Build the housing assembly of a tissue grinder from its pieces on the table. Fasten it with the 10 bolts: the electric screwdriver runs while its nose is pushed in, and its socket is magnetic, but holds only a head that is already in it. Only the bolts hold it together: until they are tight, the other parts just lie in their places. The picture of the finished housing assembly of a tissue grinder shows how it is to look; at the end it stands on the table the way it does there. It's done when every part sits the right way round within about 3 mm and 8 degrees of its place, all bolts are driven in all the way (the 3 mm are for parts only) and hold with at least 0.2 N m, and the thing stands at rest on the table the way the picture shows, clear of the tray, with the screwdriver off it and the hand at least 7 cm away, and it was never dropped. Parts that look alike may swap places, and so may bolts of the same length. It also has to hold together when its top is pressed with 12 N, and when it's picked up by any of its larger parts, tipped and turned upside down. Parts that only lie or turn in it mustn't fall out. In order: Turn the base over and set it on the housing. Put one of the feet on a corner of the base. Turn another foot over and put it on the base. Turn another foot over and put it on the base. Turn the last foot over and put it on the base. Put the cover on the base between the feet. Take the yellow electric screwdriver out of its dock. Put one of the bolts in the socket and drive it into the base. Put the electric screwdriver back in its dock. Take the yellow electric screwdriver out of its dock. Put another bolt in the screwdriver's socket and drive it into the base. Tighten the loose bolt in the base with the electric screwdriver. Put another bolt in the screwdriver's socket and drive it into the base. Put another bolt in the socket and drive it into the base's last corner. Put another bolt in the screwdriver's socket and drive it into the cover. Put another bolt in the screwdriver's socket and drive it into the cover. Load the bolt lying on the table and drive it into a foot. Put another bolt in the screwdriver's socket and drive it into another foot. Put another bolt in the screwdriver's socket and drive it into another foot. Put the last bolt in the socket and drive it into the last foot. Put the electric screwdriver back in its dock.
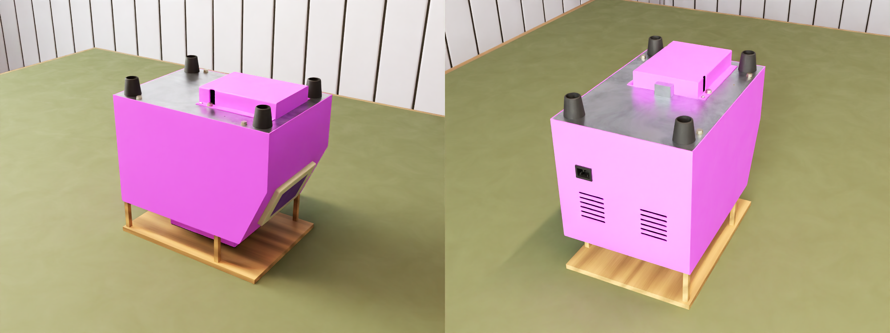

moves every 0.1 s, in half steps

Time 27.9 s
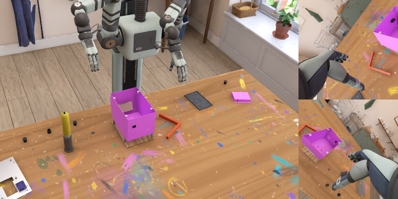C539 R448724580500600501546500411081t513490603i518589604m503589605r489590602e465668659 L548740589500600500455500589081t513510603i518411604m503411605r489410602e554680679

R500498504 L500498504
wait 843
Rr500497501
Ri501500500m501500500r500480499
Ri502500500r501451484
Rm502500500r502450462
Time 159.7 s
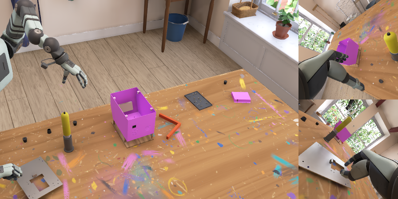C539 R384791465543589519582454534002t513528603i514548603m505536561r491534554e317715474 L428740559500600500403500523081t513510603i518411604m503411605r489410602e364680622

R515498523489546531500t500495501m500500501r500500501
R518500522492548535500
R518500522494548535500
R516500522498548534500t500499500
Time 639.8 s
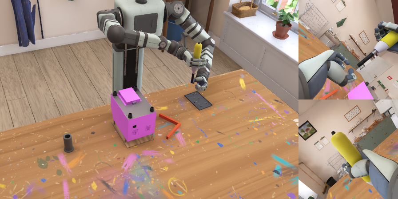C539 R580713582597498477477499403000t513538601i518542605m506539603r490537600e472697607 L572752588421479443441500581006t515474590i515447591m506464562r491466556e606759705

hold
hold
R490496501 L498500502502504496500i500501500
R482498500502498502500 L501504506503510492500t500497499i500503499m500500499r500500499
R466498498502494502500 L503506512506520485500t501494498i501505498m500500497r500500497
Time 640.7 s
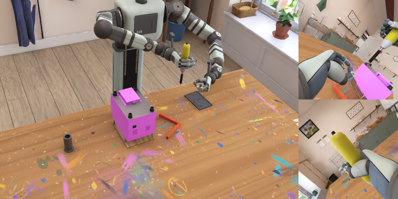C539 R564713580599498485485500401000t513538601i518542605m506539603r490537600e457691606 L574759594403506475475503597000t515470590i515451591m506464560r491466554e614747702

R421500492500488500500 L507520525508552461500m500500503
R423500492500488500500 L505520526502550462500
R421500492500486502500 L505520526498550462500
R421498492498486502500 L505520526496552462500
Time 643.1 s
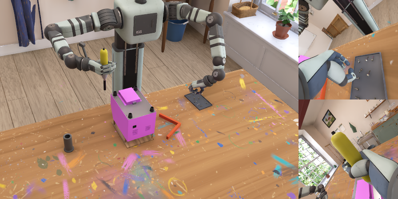C539 R473717570594497535535499406000t513538601i518542605m506539603r490537600e388721643 L585799628495600501596506472004t514472590i515448592m506464562r491466555e601702669

R496508502 L500524504
L500512504
R501498506
hold
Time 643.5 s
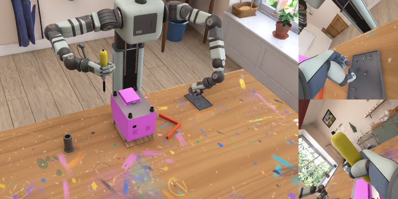C539 R473718570594497535535499406000t513538601i518542605m506539603r490537600e388721643 L585801628495600501596506472004t514472590i515448592m506464562r491466555e600704668

hold
hold
hold
hold
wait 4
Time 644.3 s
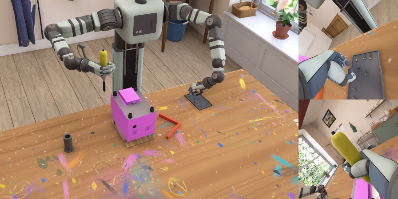C539 R473718570594497535535499406000t513538601i518542605m506539603r490537600e388721643 L585801628495600501596505472004t514472590i515448592m506464562r491466555e600704668

hold
hold
hold
hold
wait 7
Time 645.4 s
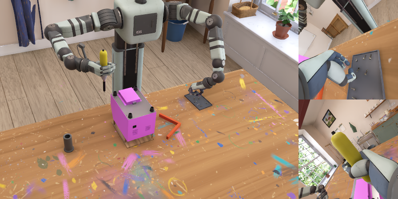C539 R473718570594497535535499406000t513538601i518542605m506539603r490537600e388721643 L585801628495600501596506472004t514472590i515448592m506464562r491466555e600704668

hold
hold
hold
hold
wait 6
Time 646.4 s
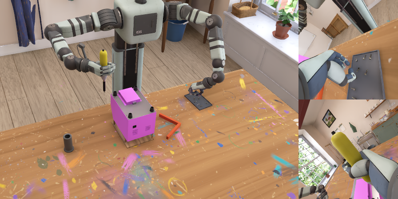C539 R473718570594497535535499406000t513538601i518542605m506539603r490537600e388721643 L585801628495600501596506472004t514472590i515448592m506464562r491466555e600704668

hold
hold
hold
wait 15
R507498505
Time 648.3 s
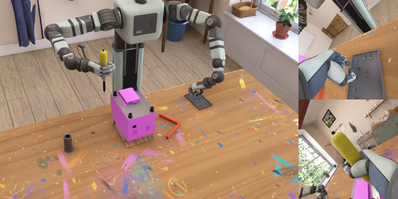C539 R473718570594497535535499406000t513538601i518542605m506539603r490537600e388721643 L585801628495600501596505472004t514472590i515448592m506464562r491466555e600704668

R515498504
R523498506
R529496507
R531498507
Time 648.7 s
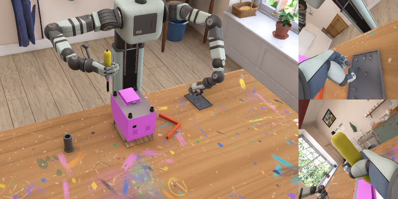C539 R478718571594497535535499406000t513538601i518542605m506539603r490537600e388719641 L585801628495600501596505472004t514472590i515448592m506464562r491466555e600704668

R531498507
R529498507
R529500507
R521506506
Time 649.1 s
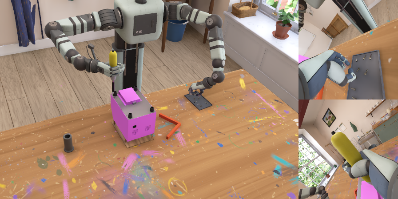C539 R484719571594497535535499406000t513538601i518542605m506539603r490537600e390715638 L585801628495600501596505472004t514472590i515448592m506464562r491466555e600704668

R513514507
R507516505
R502512504
R500508504
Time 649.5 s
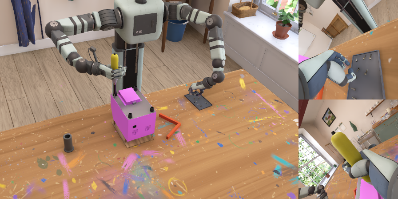C539 R485723571594497535535499406000t513538601i518542605m506539603r490537600e391713637 L585801628495600501596505472004t514472590i515448592m506464562r491466555e600704668

R500504504
R500502504
hold
hold
hold
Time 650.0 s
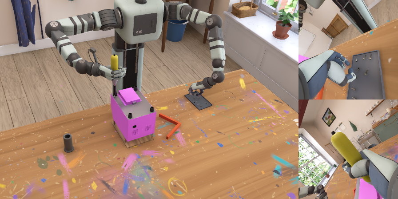C539 R485724571594497535535499406000t513538601i518542605m506539603r490537600e391713636 L585801628495600501596505472004t514472590i515448592m506464562r491466555e600704668

hold
hold
hold
hold
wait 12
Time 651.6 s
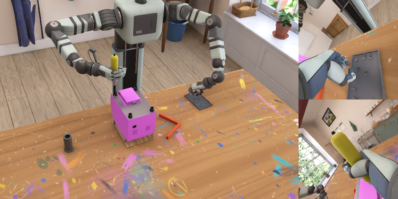C539 R485724571594497535535499406000t513538601i518542605m506539603r490537600e391713636 L585801628495600501596506472004t514472590i515448592m506464562r491466555e600704668

hold
hold
hold
hold
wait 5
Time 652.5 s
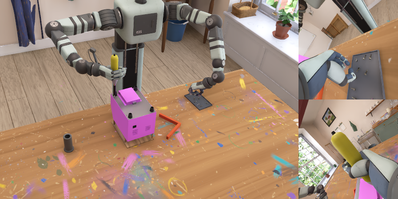C539 R485724571594497535535499406000t513538601i518542605m506539603r490537600e391713636 L585801628495600501596506472004t514472590i515448592m506464562r491466555e600704668

R501498506
hold
R500498504
R500500504
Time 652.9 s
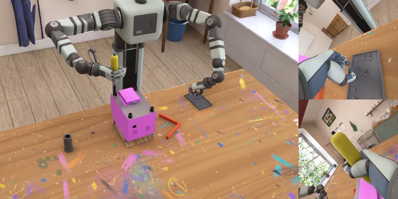C539 R485724572594497535535499406000t513538601i518542605m506539603r490537600e391713636 L585801628495600501596506472004t514472590i515448592m506464562r491466555e600704668

R500504504
R500504504
hold
hold
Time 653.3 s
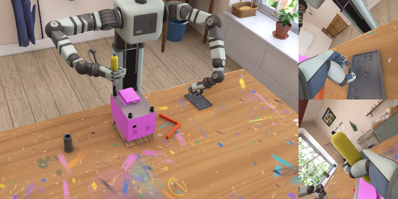C539 R485725572594498535535498406000t513538601i518542605m506539603r490537600e391713636 L585801628495600501596505472004t514472590i515448592m506464562r491466555e600704668

hold
hold
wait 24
L500504502
L500508502
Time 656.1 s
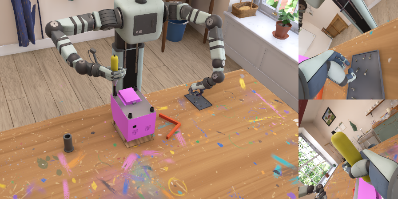C539 R485725572594498535535499406000t513538601i518542605m506539603r490537600e391713636 L585802628495600501596505472004t514472590i515448592m506464562r491466555e600704668

L502516502
L502524502
L502526504500498500500
R500500504 L502526504
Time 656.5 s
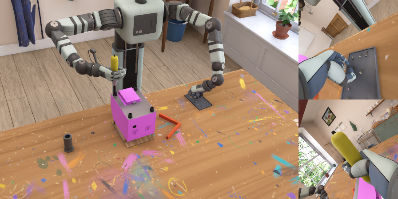C539 R485725572594498535535499406000t513538601i518542605m506539603r490537600e391713636 L585807628495600501596506473004t514472590i515448592m506464562r491466555e600709667

R500504504 L500520502
R500506504 L500514502
R498508504 L500508502
R498510504 L500504502
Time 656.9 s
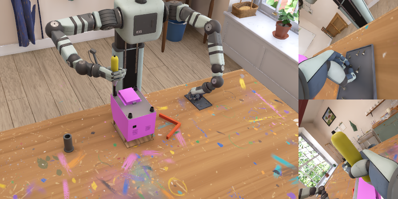C539 R485726572594498535535498406000t513538601i518542605m506539603r490537600e392713636 L585810628495600501596505473004t514472590i515448592m506464562r491466555e600711667

R500510502
R500512502
hold
R498512502
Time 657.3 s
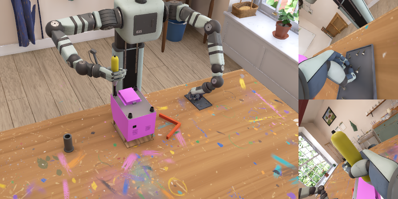C539 R485726572594499535535498406000t513538601i518542605m506539603r490537600e392712635 L585810628495600501596505473004t514472590i515448592m506464562r491466555e600712667

Lt500500501
hold
hold
R498512502
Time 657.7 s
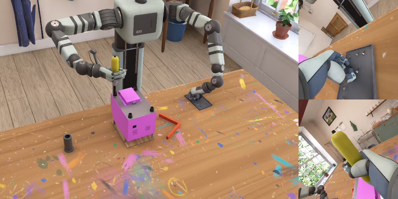C539 R485727572594500535535497406000t513538601i518542605m506539603r490537600e392712635 L585810628495600501596505473003t514472590i515448592m506464562r491466555e600712667

Li500501500
R496514502
Ri498479488 Lt500501501
hold
